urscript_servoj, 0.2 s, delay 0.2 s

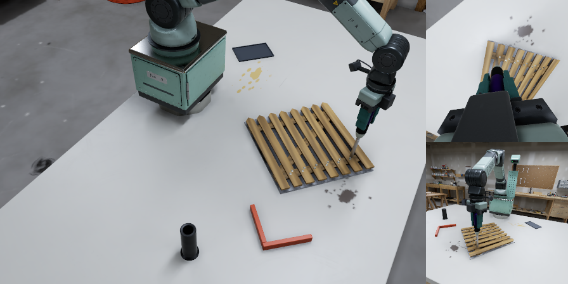R joints -7 56 -5 69 5 56 18, 609 13 174, 0 1 -100, -29 -96 0, 29. Camera 681 -920 958, -36 59 -72, 85 52 0
servoj([-0.1137, 0.9846, -0.0842, 1.1962, 0.0923, 0.9731, 0.3137])
rq_move(176)

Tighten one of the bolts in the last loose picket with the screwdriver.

servoj([-0.0942, 0.9712, -0.0821, 1.1914, 0.0928, 0.9934, 0.2959])
rq_move(255)
